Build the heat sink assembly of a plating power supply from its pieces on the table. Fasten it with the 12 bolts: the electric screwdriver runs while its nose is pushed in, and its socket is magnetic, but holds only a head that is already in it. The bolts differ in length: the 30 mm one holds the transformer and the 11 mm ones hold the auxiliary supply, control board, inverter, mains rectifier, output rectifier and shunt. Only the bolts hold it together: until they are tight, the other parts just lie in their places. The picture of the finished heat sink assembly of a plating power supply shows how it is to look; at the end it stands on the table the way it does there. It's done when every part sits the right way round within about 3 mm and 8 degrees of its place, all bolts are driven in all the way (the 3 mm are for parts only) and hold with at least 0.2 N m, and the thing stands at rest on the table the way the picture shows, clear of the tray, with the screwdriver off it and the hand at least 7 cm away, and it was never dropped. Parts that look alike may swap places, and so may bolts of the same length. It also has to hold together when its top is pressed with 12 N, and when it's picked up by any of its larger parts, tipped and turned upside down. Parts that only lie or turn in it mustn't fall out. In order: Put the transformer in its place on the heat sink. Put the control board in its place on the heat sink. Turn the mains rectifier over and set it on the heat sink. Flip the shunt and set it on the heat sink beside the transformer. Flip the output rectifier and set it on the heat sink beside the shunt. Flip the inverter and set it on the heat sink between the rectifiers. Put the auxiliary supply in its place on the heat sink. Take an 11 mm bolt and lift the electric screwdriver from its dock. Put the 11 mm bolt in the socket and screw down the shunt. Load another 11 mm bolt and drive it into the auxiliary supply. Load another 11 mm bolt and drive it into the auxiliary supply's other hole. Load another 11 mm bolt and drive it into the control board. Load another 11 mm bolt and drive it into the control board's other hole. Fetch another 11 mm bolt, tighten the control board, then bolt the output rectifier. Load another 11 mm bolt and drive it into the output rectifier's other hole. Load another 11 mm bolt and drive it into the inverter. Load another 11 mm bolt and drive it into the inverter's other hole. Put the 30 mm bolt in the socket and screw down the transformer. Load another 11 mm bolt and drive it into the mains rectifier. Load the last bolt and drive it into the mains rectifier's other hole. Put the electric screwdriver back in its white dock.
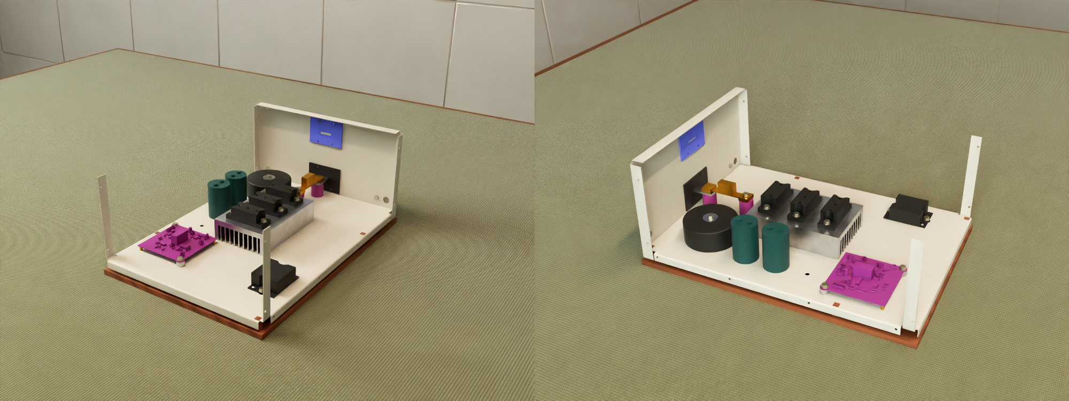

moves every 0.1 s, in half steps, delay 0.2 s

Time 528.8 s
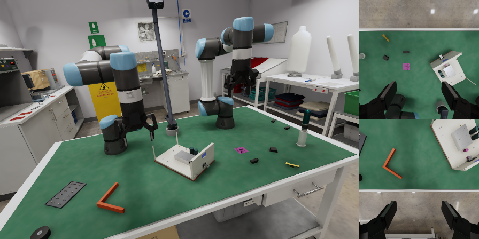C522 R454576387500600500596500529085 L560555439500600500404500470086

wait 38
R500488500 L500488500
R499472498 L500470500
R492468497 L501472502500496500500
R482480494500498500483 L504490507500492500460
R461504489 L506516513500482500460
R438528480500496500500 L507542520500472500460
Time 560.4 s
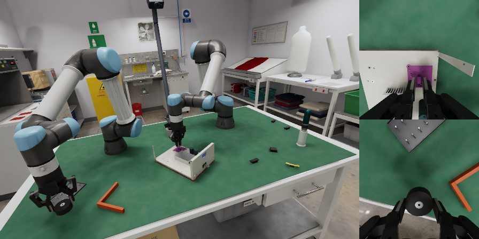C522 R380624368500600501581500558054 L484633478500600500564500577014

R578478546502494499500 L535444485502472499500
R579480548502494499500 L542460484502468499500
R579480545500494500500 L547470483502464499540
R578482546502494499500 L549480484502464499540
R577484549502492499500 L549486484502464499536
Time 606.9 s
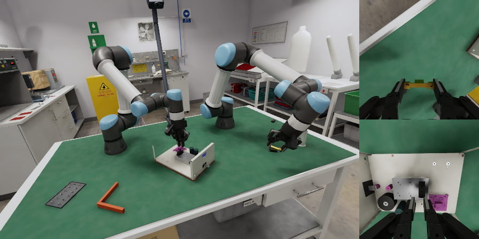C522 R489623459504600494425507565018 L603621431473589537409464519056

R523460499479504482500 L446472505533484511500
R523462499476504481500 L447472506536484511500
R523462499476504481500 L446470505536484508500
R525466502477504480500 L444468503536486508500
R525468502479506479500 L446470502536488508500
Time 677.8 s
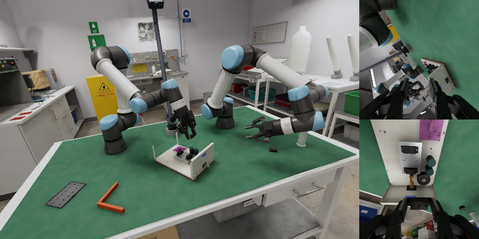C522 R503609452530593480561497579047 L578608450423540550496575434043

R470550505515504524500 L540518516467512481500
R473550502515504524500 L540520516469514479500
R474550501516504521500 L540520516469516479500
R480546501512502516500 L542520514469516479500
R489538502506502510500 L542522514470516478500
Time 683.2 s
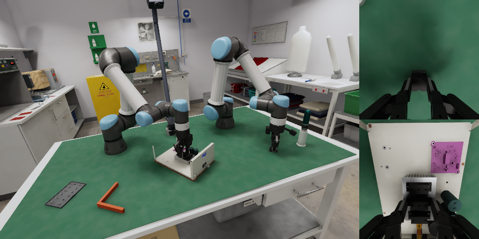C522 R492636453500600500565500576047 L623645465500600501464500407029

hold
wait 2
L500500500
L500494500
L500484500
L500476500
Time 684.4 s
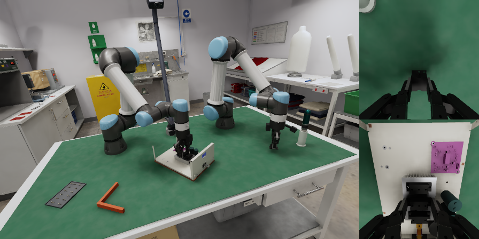C522 R492636453500600500565500576047 L623640465500600500464500407029

hold
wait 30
R500502500500500500515 L500492500
R500502500500500500504 L497474500
R500500500500500500497 L490454501
L475442498500502500500
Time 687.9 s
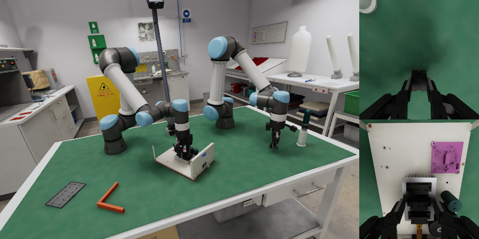C522 R492637453500600500565500576062 L623639465500600500464500407029

L454436495
L432442495501504502500
R500492500 L417450496501506502500
R502476499 L406460499501506502500
R497460497 L401468499501506502500
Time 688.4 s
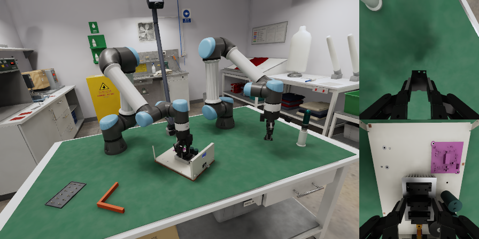C522 R492636453500600500565500576054 L611623465500600500462500408029

R483456493500498500500 L397478494500506503500
R466460485500496500460 L393484490500506503500
R441468477500494500460 L389488488500506503500
R421478470501492502460 L390492490500506503500
R413492464501492502484 L393494493500508503500
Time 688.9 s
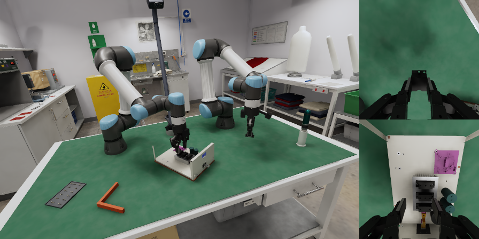C522 R487626451500600499564500577040 L583616463500600500457500410029

R408502461500492500500 L394494494501508502500
R405504464498490501500 L394492491501506502500
R407504467500490503500 L397494489498506501500
R406504465500492503500 L400494489498506501500
R403504462500492503500 L400494492500506503500
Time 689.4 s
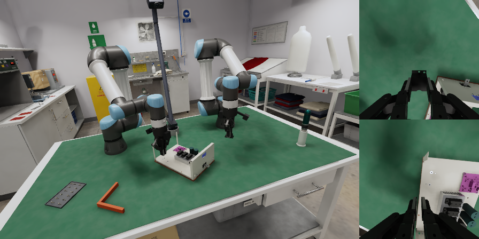C522 R463625442501600500557500582009 L554614461501600501451501413029

R402504461500492503500 L400494489500508503500
R402506461500490503500 L399494490500508503500
R405508464500490503500 L396494493500506503500
R408506464498492501500 L394492494500506503500
R405504464498492501500 L395494496500506503500
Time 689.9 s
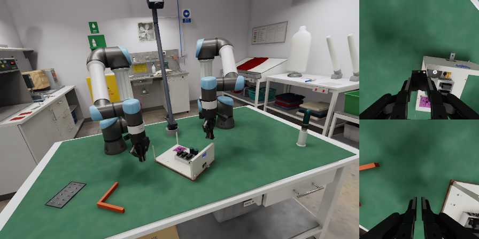C522 R437626432501600500550499587009 L527612459500600500446501416029

R403502462500492503500 L395496496500506503500
R408498464500492503500 L397496494498506501500
R409498465500490503500 L396498493500508500500
R410500464500490503500 L399502490501508502500
R409502462500492503500 L400508489500506503500
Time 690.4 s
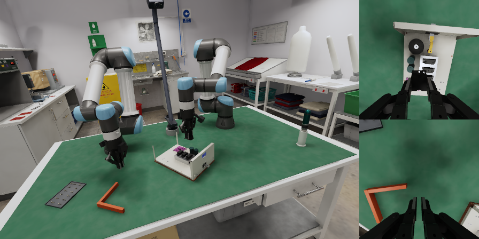C522 R411626422501600500543499590009 L498610458501600500441500420029

R406502462500492503500 L403514489500506503500
R406502462500492503500 L410524491500506503500
R403502462500492503500 L421536492498506501500
R401504462498490501500 L438550493498504501500
R405508464498490501500 L461562494
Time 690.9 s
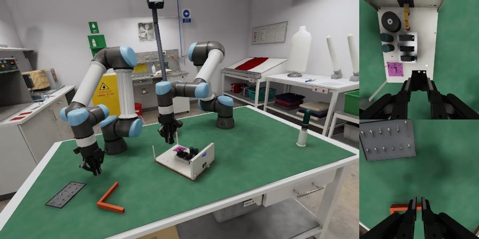C522 R386627413501600500535499594009 L472614455500600501436501423029

R412514466500492503500 L482570497
R426520469500494503500 L493574501
R445526476500494503500 L498568501
R467526484 L501554502
R485522492 L502538499
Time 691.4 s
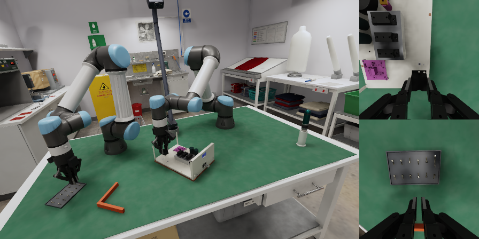C522 R363630404501600500528500596009 L464631455500600501435500424029

R494516500 L502522499
R498510501 L501514502
R500504500
L500502500
hold
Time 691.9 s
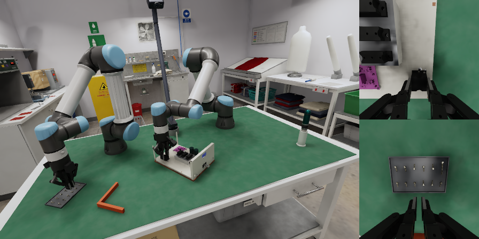C522 R360635403500600500527500596009 L464639455500600500435500424029

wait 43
R500486500 L499502498
R500470500 L499506496
R494468502 L499506496
R487482506500498500500 L500504497
R470508518502494499500 L500504500
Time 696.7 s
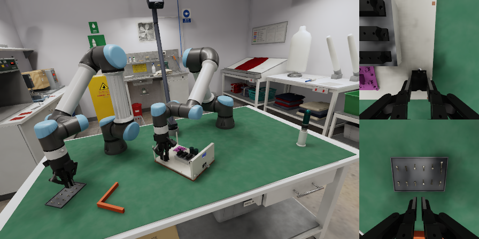C522 R360632403499600500527500596009 L464640454500600500435500424029

R454532527502490499500
R451546526500490500500 L500504500
R460548521498492501500 L500504500
R476542513500494500500
R490534506
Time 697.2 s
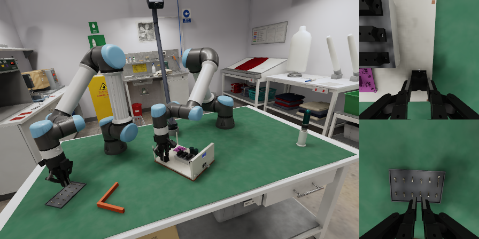C522 R351635407500600500521500598009 L464641454500600500435500424029

R497522500
R500516500
R501510502
hold
hold
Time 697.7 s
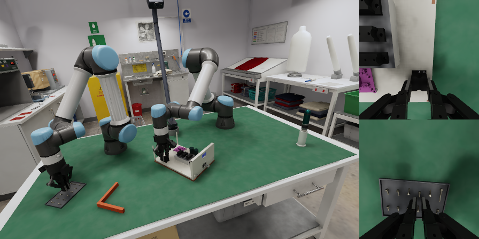C522 R348644409501600500518500598009 L464641454500600500435500424029

hold
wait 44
R499504498498502501500 L500498500
R499508498 L500496500
R500508500500502500500
R500506500 L500500500
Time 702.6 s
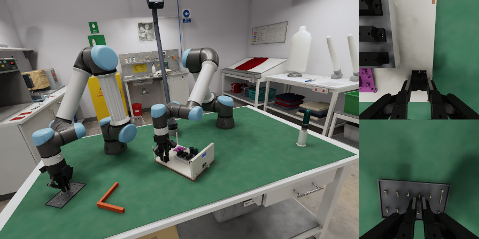C522 R348645409500600500519500598009 L464641454500600500435500424029

R500504500 L500504500
R500504500
hold
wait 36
R500502500500500500495
R500502500500500500495 L500496500
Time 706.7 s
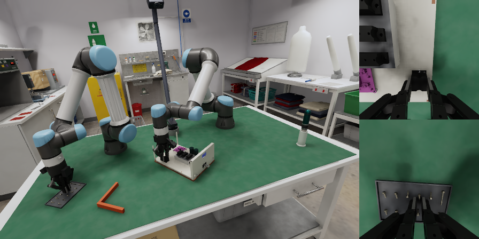C522 R348646409500600500520500598009 L464641454500600500435500424029

hold
L500498500
L500502500
L500504500
R500498500
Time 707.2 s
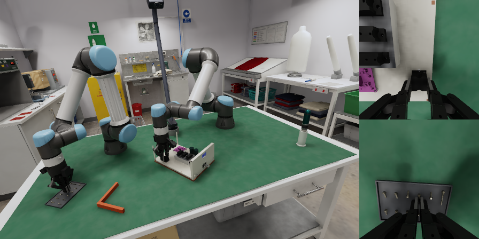C522 R348646409500600500520500598002 L464640454500600500435500424029

R500488500
R500482500
R500480500
R500486500
R500492500
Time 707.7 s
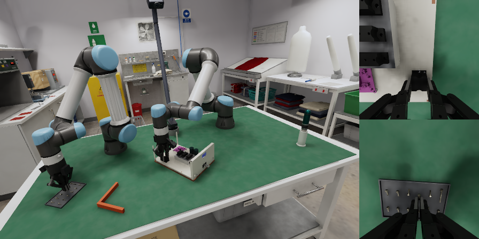C522 R348643409500600500520500598002 L464641454500600500435500424029

hold
hold
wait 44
R501492502500502500500 L500502500500500500515
R504478502500506497500 L500502500500500500509
R510468502502512493500
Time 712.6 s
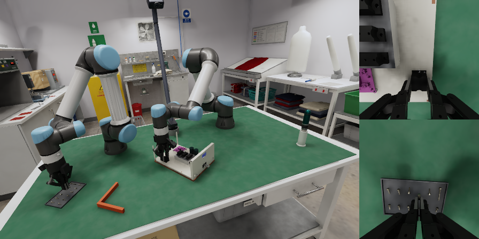C522 R348642409500600500520500598002 L464641454500600500435500424029

R520468504504522489500
R527474506504528486500
R529482509505532485500
R529488509507534483500 L500490500
R529490509507534483500 L501470502
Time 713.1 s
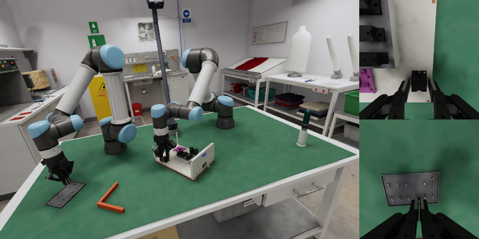C522 R352635410507600501535497594002 L464641454500600500435500424038

R530492511507532483500 L508452503
R530492511510532484500 L525448505500502500500
R528490510510532484500 L552450508500504500510
R528490510510530484500 L579454511500506500500
R529494509512530484500 L597460511502508499500
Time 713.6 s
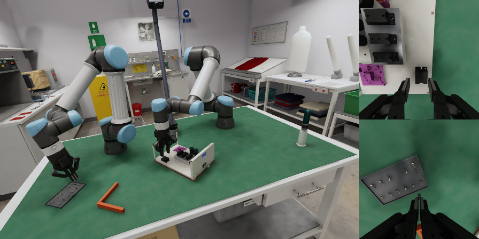C522 R360632413522597503561484578002 L467632455499600500434500424038

R531496508515532484500 L604468510502508499500
R529496509515532484500 L604476510502508499500
R529496509514530485500 L601478510502508499500
R528496510514530485500 L601478510500508497500
R528494510517530486500 L603480509500508497500
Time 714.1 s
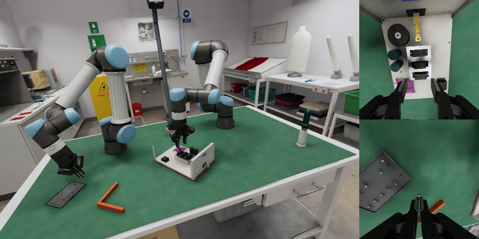C522 R368630416537593505578466553002 L492622458499600500429499429048

R528494510518528484500 L603480509502508499500
R528492508518528484500 L607478510502508499500
R528492508519528486500 L606478512500508497500
R530494511519528486500 L606474512500508497500
R530496511521526484500 L603474511502508499500
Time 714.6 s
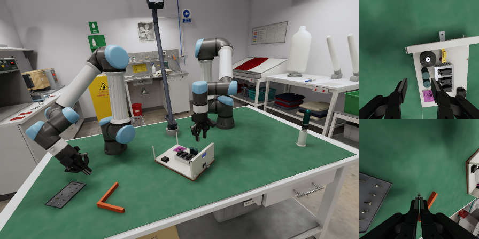C522 R376629418551586506583449524002 L520616460499600500424499435048

R530496511522526486500 L606474509502508499500
R529494509522526486500 L604476507500508497500
R528494510524526485500 L603476506500508497500
R528494508525524486500 L604476507500508497500
R528494508525522486500 L604476510500508497500
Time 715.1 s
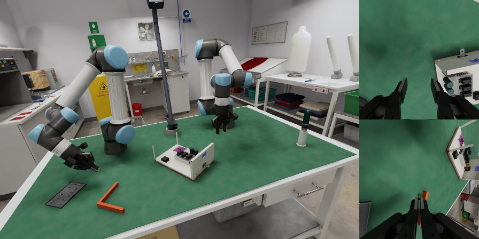C522 R384627421564577508577437491002 L549610463498600500419499441048

R528492508525522486500 L601476513503508497500
R529494509525522486500 L603472511503508497500
R529496509528522486500 L604470510500508497500
R529496509528522486500 L603472509500508497500
R529494509528520486500 L603474509502508499500
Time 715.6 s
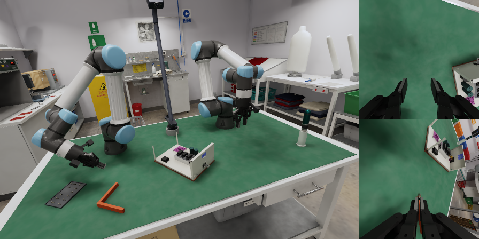C522 R392625423575566509563434460002 L577603466499600500415499447048

R528494510528518486500 L604476510502508499500
R529494512531518487500 L607478510502508499500
R530494511531518487500 L609478509502508499500
R531494508531516487500 L610476510500508497500
R529494509531516487500 L604476510500508497500
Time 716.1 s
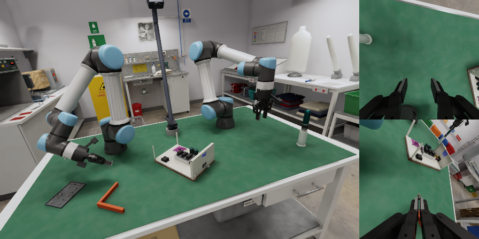C522 R400624426584553511545442432002 L605596469499600500411499454048

R529494509532516488500 L604476510500508497500
R529496509532514488500 L606474512502508499500
R532496509531512487500 L607472510502508499500
R533496511532512485500 L606472509502508499500
R535496510534512487500 L603474509502508499500
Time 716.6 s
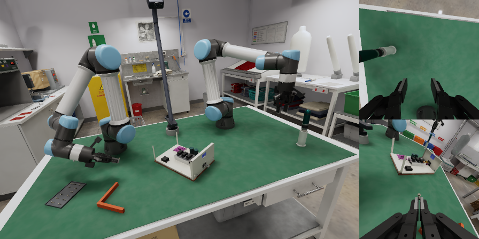C522 R408622428591540511528462412002 L633589472499600500408499461048

R536496511535510488500 L606480509499508498500
R539494511532508488500 L596490509499508498500
R540496510528508489500 L576504508502506499500
R540498510522506492500 L553516507502504499500
R535502507513502494500 L525526505
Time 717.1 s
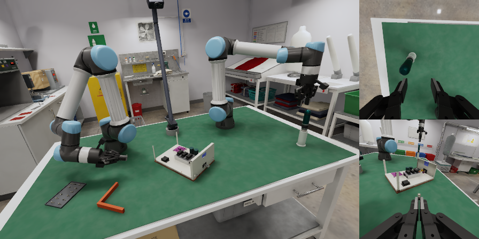C522 R418621431596525512515489402002 L661583474499600500405499469048

R530502503506500498500 L507528502
R521502503 L501522502
R511502501500502500500 L501514502
L500506500
hold
